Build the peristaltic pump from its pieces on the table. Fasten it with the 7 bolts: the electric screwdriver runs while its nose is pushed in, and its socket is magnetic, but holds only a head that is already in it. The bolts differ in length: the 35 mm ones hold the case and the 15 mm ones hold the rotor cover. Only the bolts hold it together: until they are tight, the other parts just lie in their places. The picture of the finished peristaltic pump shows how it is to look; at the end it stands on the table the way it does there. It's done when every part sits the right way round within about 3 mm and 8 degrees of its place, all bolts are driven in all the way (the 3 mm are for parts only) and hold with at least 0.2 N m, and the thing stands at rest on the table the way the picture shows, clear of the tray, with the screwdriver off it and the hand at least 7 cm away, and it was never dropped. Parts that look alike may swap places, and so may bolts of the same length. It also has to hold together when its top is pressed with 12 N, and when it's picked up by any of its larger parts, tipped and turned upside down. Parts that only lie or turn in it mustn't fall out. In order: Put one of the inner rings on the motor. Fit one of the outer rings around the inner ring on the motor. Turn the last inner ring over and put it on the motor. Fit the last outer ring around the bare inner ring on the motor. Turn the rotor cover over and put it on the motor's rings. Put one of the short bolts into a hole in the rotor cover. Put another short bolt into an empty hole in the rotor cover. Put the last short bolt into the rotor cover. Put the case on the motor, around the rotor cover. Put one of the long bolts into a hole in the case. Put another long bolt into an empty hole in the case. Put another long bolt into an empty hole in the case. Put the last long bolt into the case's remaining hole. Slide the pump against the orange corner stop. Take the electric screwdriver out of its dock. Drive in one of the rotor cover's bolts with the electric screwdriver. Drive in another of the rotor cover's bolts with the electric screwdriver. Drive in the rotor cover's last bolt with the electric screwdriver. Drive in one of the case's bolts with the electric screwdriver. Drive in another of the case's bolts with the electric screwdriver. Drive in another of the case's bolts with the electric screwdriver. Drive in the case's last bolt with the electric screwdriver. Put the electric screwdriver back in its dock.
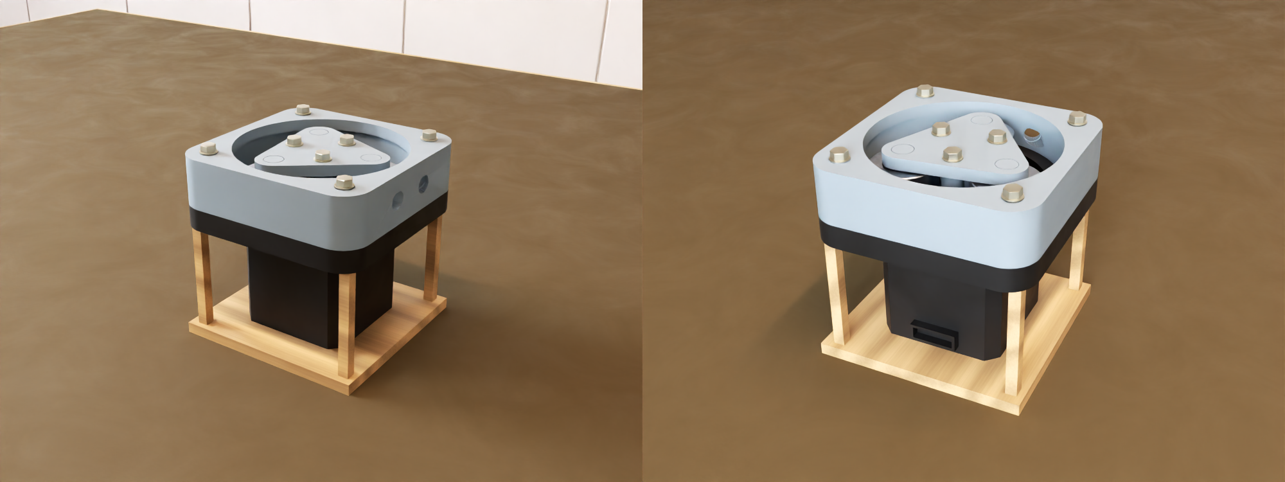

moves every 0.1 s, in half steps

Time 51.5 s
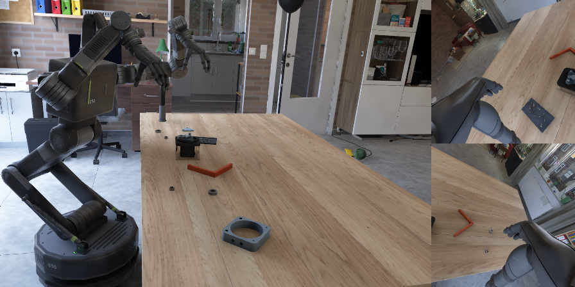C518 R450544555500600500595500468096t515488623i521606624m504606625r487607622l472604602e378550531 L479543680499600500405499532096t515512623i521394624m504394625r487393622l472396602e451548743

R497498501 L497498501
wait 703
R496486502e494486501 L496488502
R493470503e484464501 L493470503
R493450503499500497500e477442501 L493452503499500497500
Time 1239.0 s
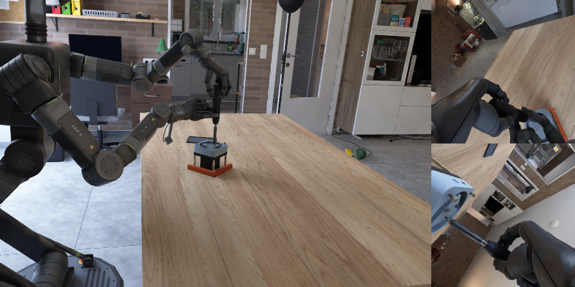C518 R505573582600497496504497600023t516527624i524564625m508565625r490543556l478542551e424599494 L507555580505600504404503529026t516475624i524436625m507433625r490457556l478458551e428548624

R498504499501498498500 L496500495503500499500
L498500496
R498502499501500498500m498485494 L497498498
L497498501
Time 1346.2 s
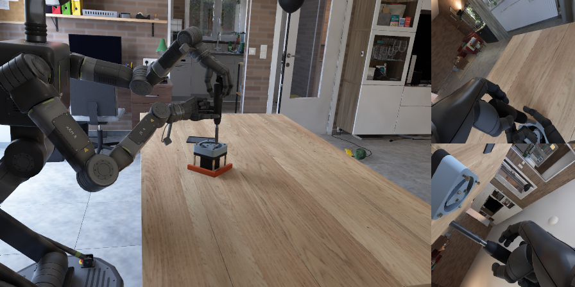C518 R506570570600499497503495600039t515520624i524574625m506574625r490540566l478539559e424598483 L508552568507600504405506529025t517475624i523436625m506432624r490457556l478458551e430550611

Ri500496500m500495500
Rt500503500i500496500m500495500
Ri500496500m500495500
Rt499503500i500496500m500495500
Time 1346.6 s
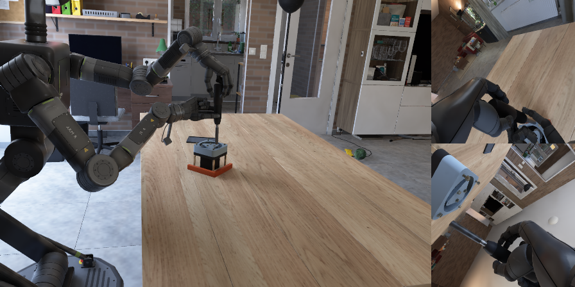C518 R506570570600499497503495600031t516523624i524569625m506568626r490540566l478539559e424598483 L508552568507600504405506529025t516475624i523437625m506432624r490457556l478458551e430550611

Rt499503501i500496501m500495500
Ri500496500m500500499
Rt500499500i500495500m500501499 L497496501
Lt499475491
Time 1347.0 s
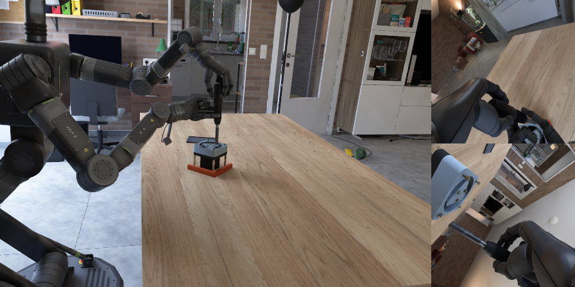C518 R506570570600499497503495600028t515523625i524566626m506567625r490540566l478539559e424598483 L508552568508600504405506529025t516475624i523436625m506432624r490457556l478458551e430550611

Rt501510498i499496499m500494499r500500499
Rt502520495i499491497m500490497r500500497l500500497
Rt502528491i498487495m499487495l501500497 Lt498475492i499508498
Ri498486495m499487495r500500497
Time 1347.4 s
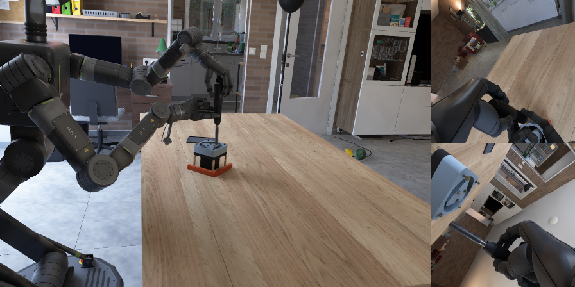C518 R506570570600499497503495600024t515527624i524565625m506565625r490540563l479539557e424598483 L508552568507600504405506529025t516475624i523437625m506432624r490457556l478458551e430550611

Rt502525492r500500497l501501498
Rl501500498 Lm500514494
Rr500500497l500500498
Rl500500498 Lt499475491
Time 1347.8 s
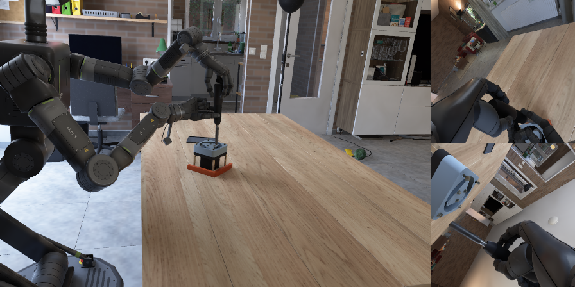C518 R506570570600499497503495600024t515527624i524565625m506565625r490540560l479540554e424598483 L508552568507600504405506529025t515475624i523437625m507432624r490457556l478458551e430550611

Rr500501497l500500498
Rl500501498
Rr500501498l500501498 Lm499514495
Rr500501498
Rl500501499
Ri498487496r500501499
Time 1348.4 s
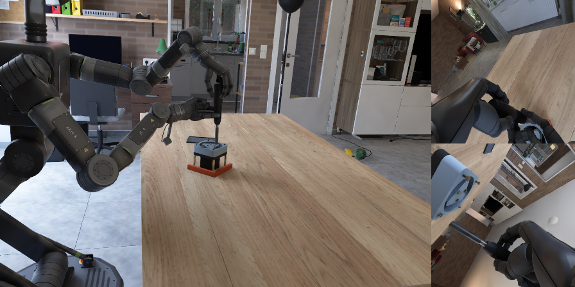C518 R506570570600499497503495600024t515527624i523565625m506565625r490542556l478541551e424598483 L508552568507600504405506529025t515475624i523437625m506432624r490457556l478458551e430550611

Rr499501499
Rr499501499
hold
hold
Rr500501500
hold
hold
hold
hold
hold
hold
hold
hold
hold
hold
hold
Rt502525492
hold
hold
hold
hold
hold
hold
hold
Rt501524492m500487494
hold
Lt498475491
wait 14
Ri499488496
hold
Rm499486494
hold
Rt502525492
hold
hold
hold
hold
hold
hold
hold
hold
hold
hold
hold
Lm500514495
hold
hold
hold
hold
hold
hold
hold
hold
Lt498477493m499512496
Lt499490497i500503499m500506498
Lt500501500i500499500m501500500
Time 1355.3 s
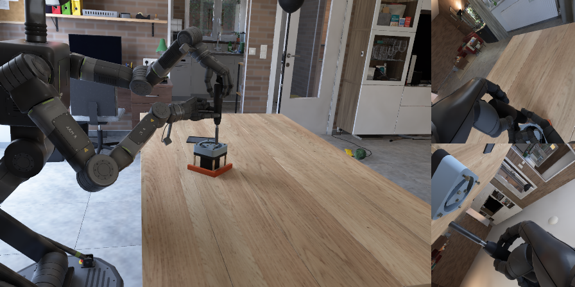C518 R506570570600499497503495600024t515526624i524565625m507565625r490543556l478542551e424598483 L508552568507600504405506529026t515476624i523436625m507432625r490457556l478458551e430550611

Lt500501500m500499500
Lt500501500i500498500m500498500
R497496501 Lt500501500i500498500m500498500
Ri498489497 Lt500503500i500496500m500496500
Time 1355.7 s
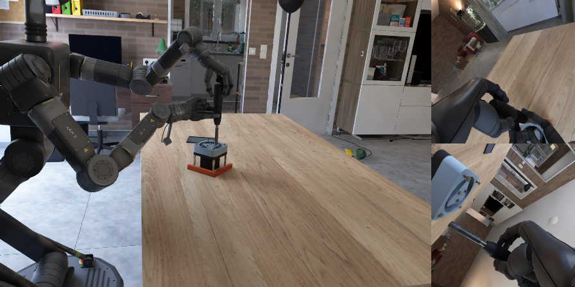C518 R506570570600499497503495600024t515526624i524565625m507565625r490543556l478542551e424598483 L508552568508600504405506529031t516478624i523434625m508429625r490457556l478458551e430549611

Lt499508500i500488500m499491500r500501504l500502504
Lt499508500i500488500l500501503
Ri498488496 Li500491500r500502507l501502506
Lr500500504l501500503
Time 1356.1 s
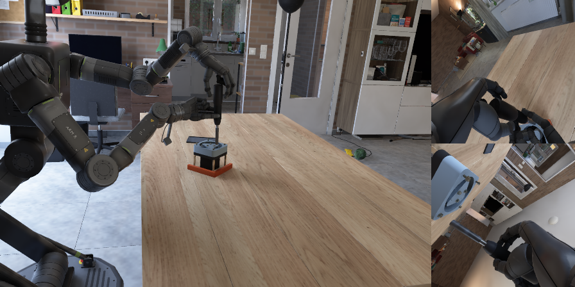C518 R506570570600499497503495600024t516526624i524565625m507565625r490543556l478542551e424598483 L508552568508600504405506529049t515486624i523422626m507421625r490459562l479460556e430549611

Lr500499503l500500503
Lr500500502l500500502
hold
Lr500502502l501501502
Lr500501502
Rt500525492 L497498501l500500501
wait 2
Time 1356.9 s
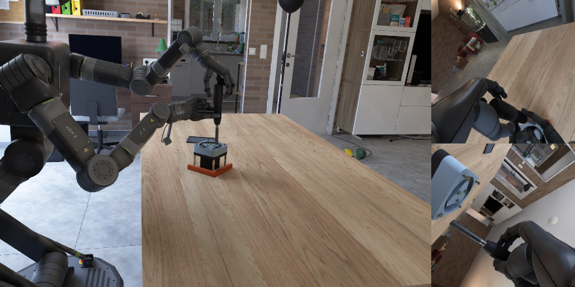C518 R506570570600499497503495600024t516526624i524565625m507565625r490543556l478542551e424598483 L508552568507600504405506529050t515486624i523421626m507421625r490460566l479461560e430549611

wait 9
Rt499525492
hold
hold
hold
Ri499489497
hold
hold
hold
hold
hold
hold
hold
Lr499500500
hold
hold
hold
Lr501500500
hold
hold
hold
hold
hold
hold
Lr499500500
hold
hold
hold
hold
hold
Lr501500500
hold
hold
hold
L497498501501498503500e503490507
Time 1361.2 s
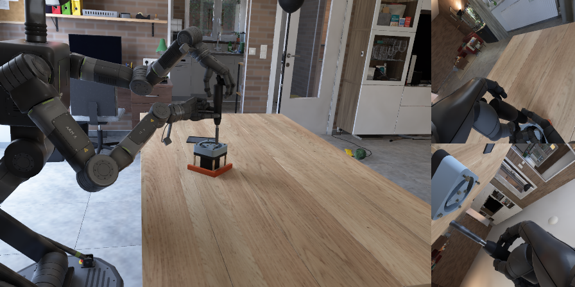C518 R506570570600499497503495600024t516526624i525565626m507565625r490543556l478542551e423598483 L508552568507600504405506529050t515486624i523421626m507421625r490460566l479461560e430549611

L496498502499498504500
L498498503501498506500r499500500e502480508
L498496503501498506500
Rt498525492 L497498505499498504500
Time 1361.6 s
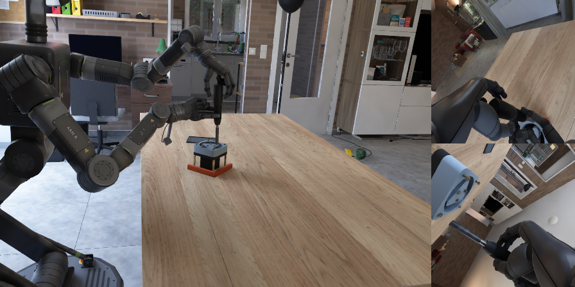C518 R506570570600499497503495600024t515526624i525565626m507565625r490543556l478542551e424599483 L507552568504600505404502528050t515486624i523421626m507421625r490460566l479461560e431546613

L496498502499500504500
Rt499525492
hold
L497498501
Lt500495500i500505500m500505500
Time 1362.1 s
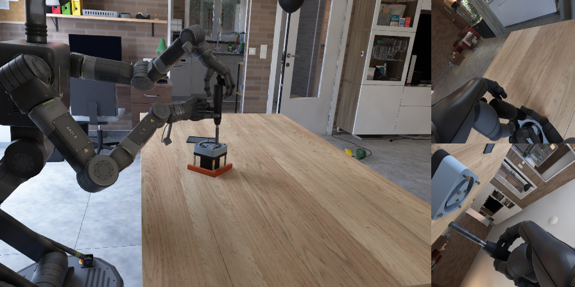C518 R506570570600499497503495600024t515526624i525565625m507565625r490543556l478542551e424599483 L507552568502600505404500528050t515486624i523421626m507421625r490460566l479461560e431545612

hold
Lt500495500i500505500m500505500
Lt500496500i500506500m500505500
Lt500496500i500506500m500505500
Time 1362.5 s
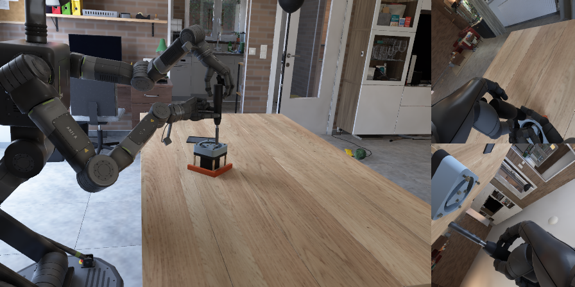C518 R506570570600499497503495600024t515526624i525565625m507565625r490543556l478542551e424599483 L507552568502600505404500528040t515481624i523426626m506426625r490460566l479461560e431545612

Li500506500m500505500
Lt500496500i500506500m500505500
Rt500525492 Li500506500m500505500
Lt500501500i500506500m500499500
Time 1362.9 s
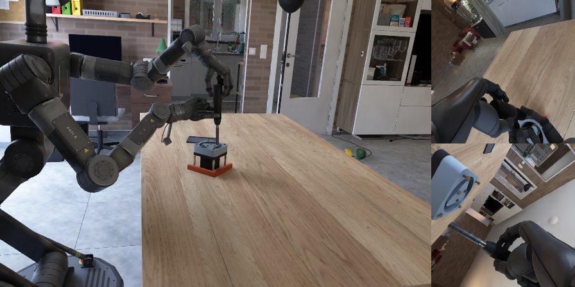C518 R506570570600499497503495600024t515526624i525565625m507565625r490543556l478542551e424599483 L507552568502600505404500528030t515478624i524434626m506432625r490460566l479461560e431545612

Lt501491498i500504498m500503498r500500499l500500499
Lt502479495i499508497m499508497r501500497l500500497
Lt503470491i498512495m499513495l501500497
Lt502473492i498513496r500500497
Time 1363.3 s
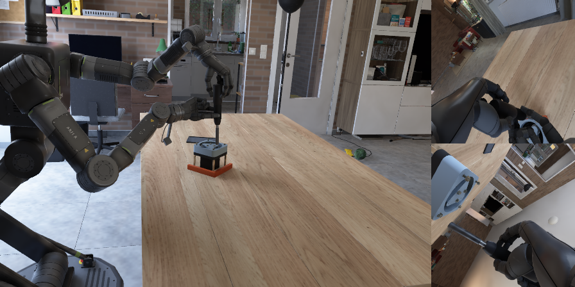C518 R506570570600499497503495600024t515526624i525565625m507565625r490543556l478542551e424599483 L507552568502600505404500528027t515475624i524435625m506432625r490460563l479461557e431545612

Lt502473491i498515495m500514495r500500497l501499498
Ll501500498
Lr500500497l500500498
Ll500500498
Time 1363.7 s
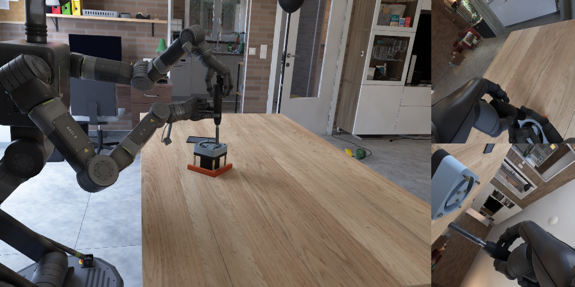C518 R506570570600499497503495600024t515526624i525565626m507565625r490543556l478542551e424599483 L507552568502600505404500528026t515475624i524436625m506432625r490460560l479460554e431545612

Lr500499497l500500498
Rt501525492 Ll500499498
Ll500499498
Lr499499499
Lr499499499l500499499
hold
Lr500499499
hold
Lr500498499
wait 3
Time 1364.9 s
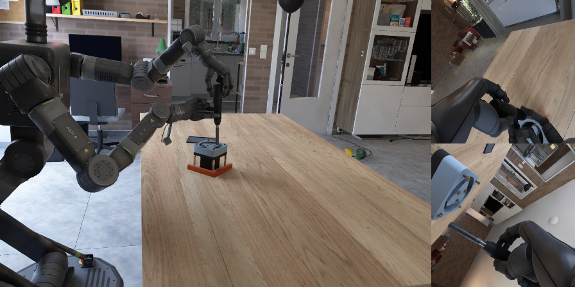C518 R506570570600499497503495600024t515526624i525565626m507565625r490543556l478542551e424599483 L507552568502600505404500528026t515475624i524436625m506432625r490457556l478458551e431545612

hold
hold
hold
hold
hold
hold
hold
hold
hold
hold
Rt502525492 Li497515495
hold
hold
hold
hold
hold
hold
hold
hold
hold
hold
Ri497489497
hold
hold
hold
hold
hold
hold
hold
hold
hold
hold
hold
Rt501525492
hold
hold
hold
hold
hold
hold
hold
hold
hold
hold
hold
hold
hold
Ri499489497
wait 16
Rt501526491i498489496m499485493 Lt502472490m500515494
R493496503t503533487i498485495m499482491 L493498503t503468488i497518494m499517493
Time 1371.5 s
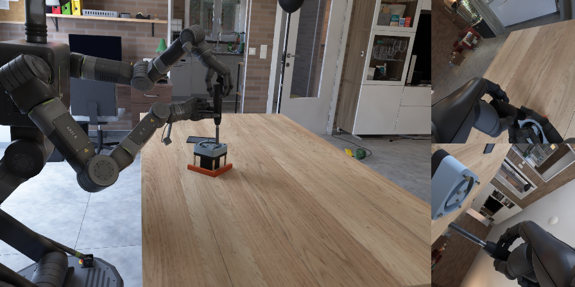C518 R506570570600499497503495600024t515526624i524565626m507565625r490543556l478542551e424599483 L507552568502600505404500528026t515475624i524436625m507433625r490457556l478458551e431545612

R489496505t503534487m499481491 L489496505t503467487
R480496511 L480496511
R471496517499500502500 L474496516499500502500e493504527
R464498521t502534486i497485495 L466496520e490500539
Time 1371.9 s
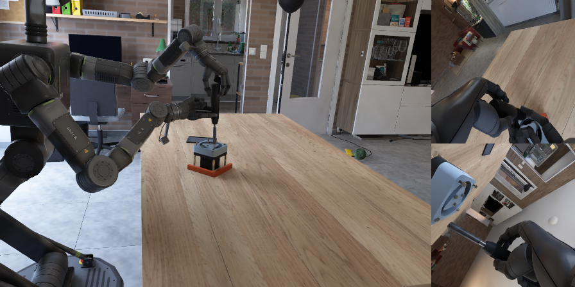C518 R503570572600499497503495600023t515527624i525564626m508565625r490543556l478542551e423600485 L504552570501600505404500528026t515475624i524436625m506433625r490457556l478458551e430547616

R459496525499500502500 L461496524499500502500e489496548
R455496527498500503500 L456496525498500503500m500518493e485496553
R455496527 L457496526e482492554
R459496525499500502500 L459496525e482490551
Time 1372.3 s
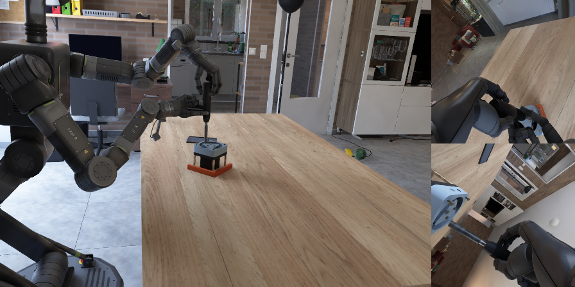C518 R496570576600501497503496600023t515527624i524565626m508565625r490543556l478542551e420602490 L497552575500600504404499528026t515475624i524436626m506432625r490457556l478458551e427546627

R461500521499500502500 L461500521498500503500
R469502517 L467502516
R478502511499500502500 L478500511
R487502505 L487502505
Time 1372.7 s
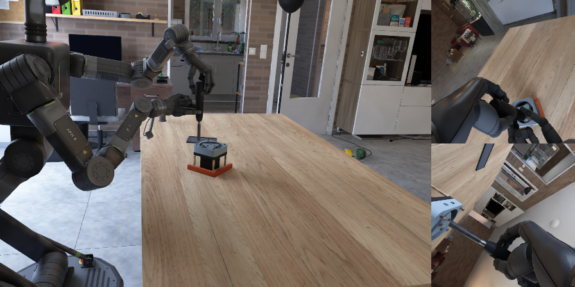C518 R488570581600502497503497600023t515527624i524565626m508565625r490543556l478542551e417604494 L490553580499600503404498527026t515475624i524436626m507432625r490457556l478458551e424547633

R492502502t503533487 L494502501
hold
R498498499 L497498498
hold
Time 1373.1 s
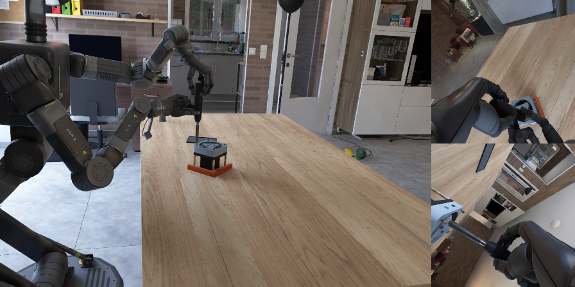C518 R488571582600503497503497600023t516527624i524565626m508565625r490543556l478542551e416604494 L489553580498600503404498527026t515475624i524436626m507432625r490457556l478458551e424548634

hold
hold
hold
hold
hold
Lm499518492
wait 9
Rt502533486i498485495m497481490
hold
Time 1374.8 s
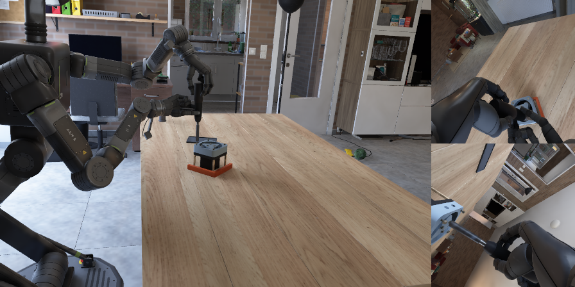C518 R488571582600503497503497600023t516527624i524565626m507565625r490543556l478542551e416604494 L489553580498600503404498527026t515475624i524436626m507433625r490457556l478458551e424548634

hold
Rm500481491
Rm500482491
hold
Rt502533487m499481491
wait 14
L498498499
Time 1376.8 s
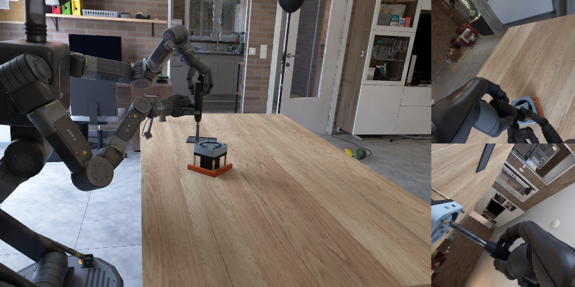C518 R488571582600503497503497600023t515527624i525565626m506565625r490543556l478542551e416604494 L489553580498600503404498527026t515475624i524436626m507433625r490457556l478458551e424548634

R498498496
R498500496 L498500499499500502500
R498500496497500501500t502533487 L497502498
R498500496 L497502498499500502500
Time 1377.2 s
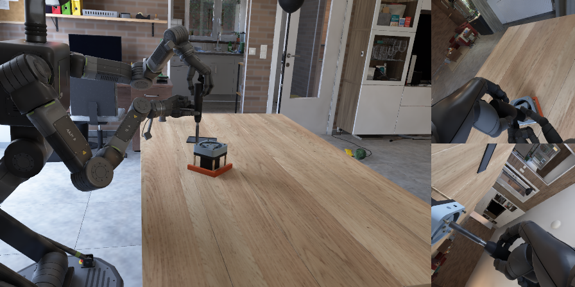C518 R488572581600503497503498600023t515527624i525565626m506565625r490543556l478542551e416604493 L489554580497600502404497527026t515475624i524436625m507433625r490457556l478458551e424548634

R498500496
L498502499
R498500499
R498500499 L498502499
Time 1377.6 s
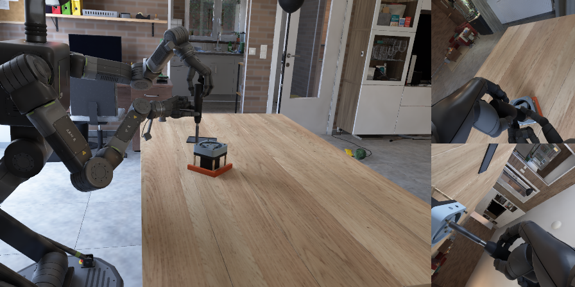C518 R488573581600503497503498600023t515527624i525565626m506565625r490543556l478542551e416604493 L489555580497600502404497527026t515475624i524436625m507433625r490457556l478458551e424548634

R498500499
R499500497
L498500499
hold
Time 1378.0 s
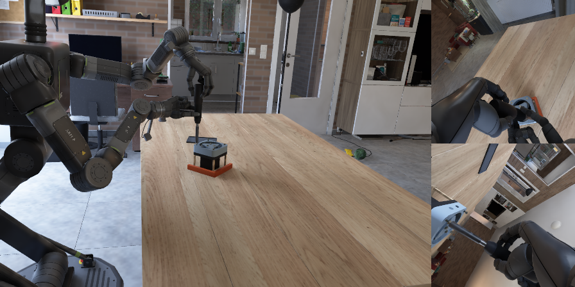C518 R488573581600503497503498600023t515527624i525565626m506565625r490543556l478542551e416604493 L489555580497600502404497527025t515475624i524436625m507433625r490457556l478458551e424548634

hold
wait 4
Ri497484495
R498500499 L497502501
R498502499
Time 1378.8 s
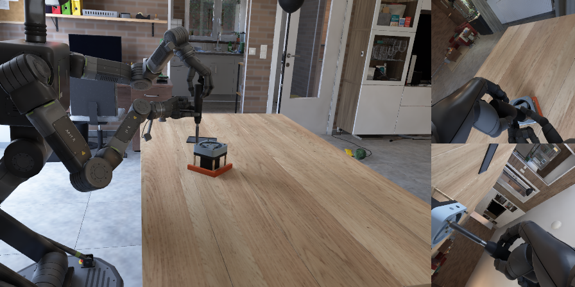C518 R488573581600503497503498600023t514527624i524565626m506565625r490543556l478542551e416604493 L489555580497600502404497527025t515475624i524436625m507433625r490457556l478458551e424549634

R498502499i498484494 L498502499
R499504497 L498502499
R499504497 L498504499
R499504497
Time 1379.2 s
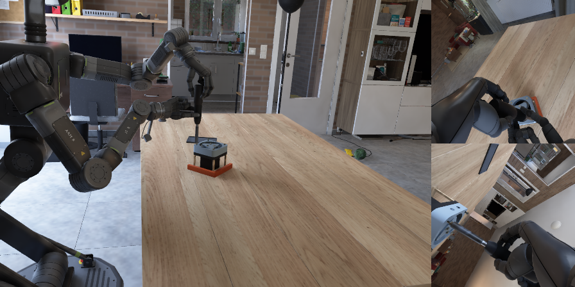C518 R487574581600503497503498600023t514527624i524565626m506565625r490543556l478542551e415605493 L489556580497600502404497527025t515475624i524436625m507433625r490457556l478458551e424549634

R499504497
L498504499
R499504497 Lt503467488
R499502497
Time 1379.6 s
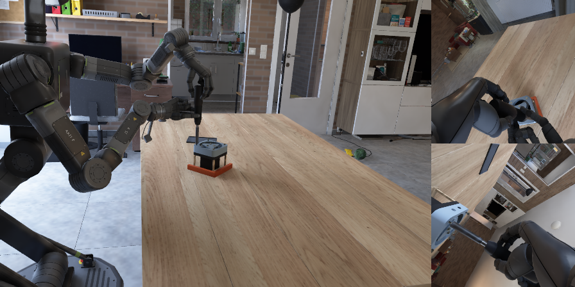C518 R488574581600503497503498600023t514527624i524565625m506565625r490543556l478542551e415605493 L489556580497600502404497527025t515475624i524436625m507433625r490457556l478458551e424549634

R497502498 L497502501
hold
R499504497 L497502501
R499504497 L498504499
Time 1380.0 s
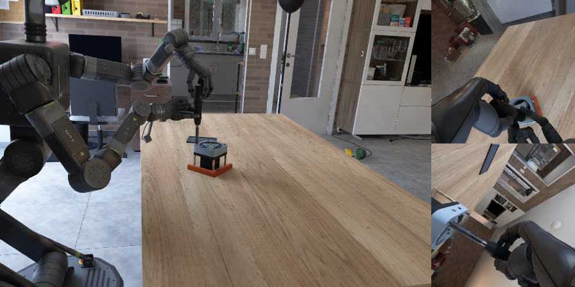C518 R488575581600503497503498600023t514527624i524565625m506565625r490543556l478542551e415605493 L489557580497600502404497527025t515475624i524436625m507433625r490457556l478458551e423550634

hold
R499504497
L498502499
R499504497 L498504499
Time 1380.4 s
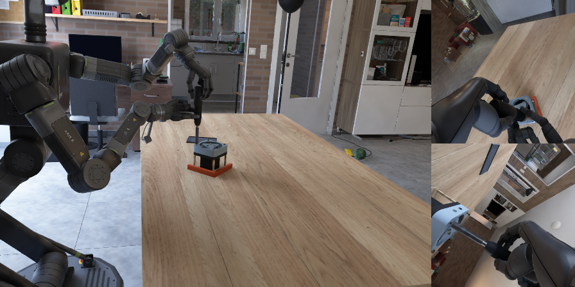C518 R488575581600503497503498600023t514527624i524565625m506565625r490543556l478542551e414605492 L489557580497600502404497527025t515475624i524436625m506433625r490457556l478458551e423550634

hold
R499504497
L497504501
R499504497
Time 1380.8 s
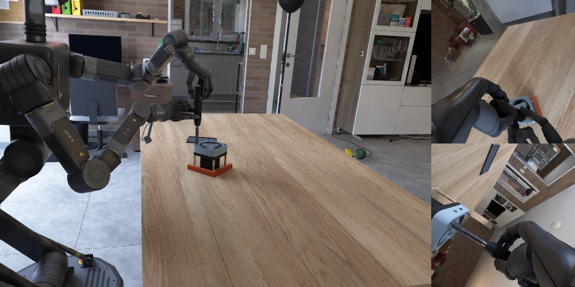C518 R487575581600503497503498600023t514527624i524565625m506565625r490543556l478542551e414605492 L489557580497600502404497527025t515475624i524436625m506433625r490457556l478458551e423550634

hold
R499504497 L500504500
Rt504532487
R499504497
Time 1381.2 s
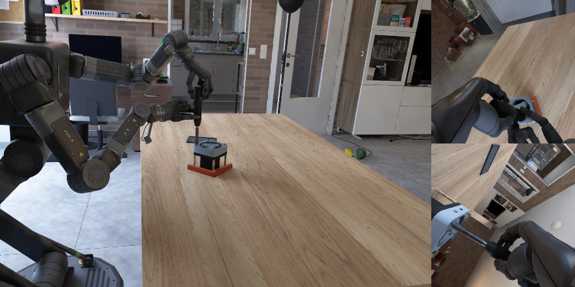C518 R487576581600503497503498600023t514527624i524565625m506565625r490543556l478542551e414605492 L489558580497600502404497527025t515475624i524436625m506433625r490457556l478458551e423550634

hold
R499504497 L500504500
hold
R499504497
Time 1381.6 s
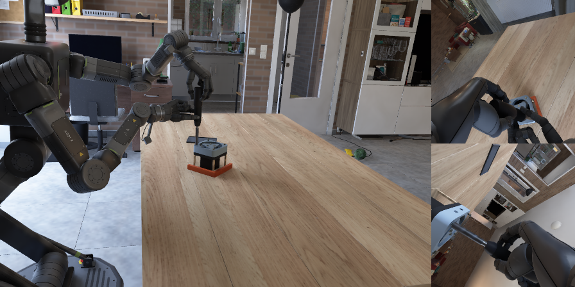C518 R487576581600503497503498600023t514527624i524565625m506565625r490543556l478542551e414605492 L489558580497600502404497527025t515475624i524436625m506433625r490457556l478458551e423550634

Ri497483494 L499504502
R499506497
L500504500
L500504500
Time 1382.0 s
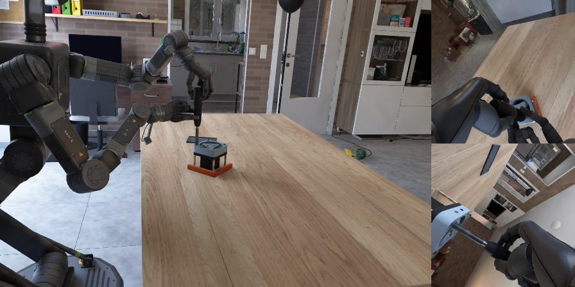C518 R487576581600503497503498600023t514527624i523565625m505565625r490543556l478542551e414605492 L489558580497600502404497528025t515475624i524436625m506433625r490457556l478458551e423551634

hold
hold
L499504502
R499504497
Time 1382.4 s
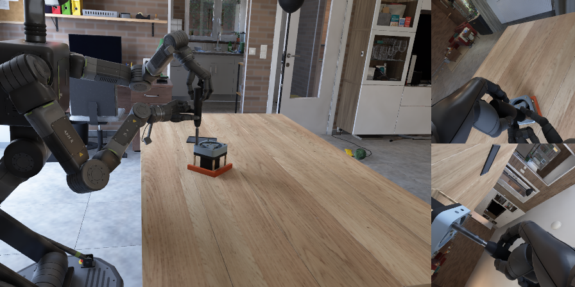C518 R487576581600503497503498600023t514527624i523565625m505565625r490543556l478542551e414605492 L489558580497600502404497528025t515475624i524436625m506433625r490457556l478458551e423551634

Rm500480490
R499504497 L500504500
hold
R499506497 L500504500
